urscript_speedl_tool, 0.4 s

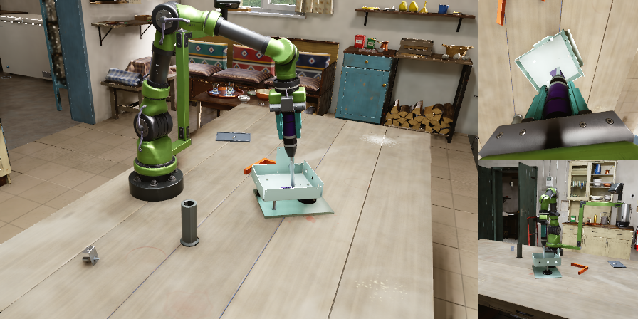R 154 367 1006, 15 99 1, 98 -15 -14, 37. Camera 1361, 2 41 91, 100 -4 0

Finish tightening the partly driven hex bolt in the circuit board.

speedl(in_tool([0.001, 0.007, 0.001, 0.00, 0.00, 0.00]), a=5)
rq_move(254)
